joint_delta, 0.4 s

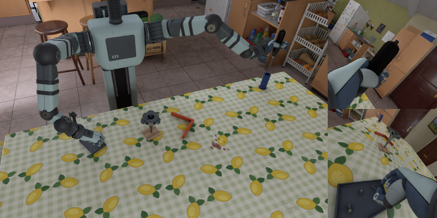R joints 116 18 -14 95 -47 -24 -68, 450 -215 23, -19 8 -98, 37 93 0, 5, tips 15 27 90, 15 52 92, 5 36 62, -8 34 55. L joints 123 45 -30 63 47 28 123, 353 854 294, 56 83 2, 83 -56 -1, 0, tips 13 -47 98, 19 -45 104, 3 -43 103, -11 -43 103. Torso joints 673. Base. Camera 1212 -162 882, -69 25 -68, 34 94 1

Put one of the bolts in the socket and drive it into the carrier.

R490498500508501515489501t500500500i500500500m500500500r500500500 L504499497503499498497500t508494497i498510496m500501499r500500500 B500500500
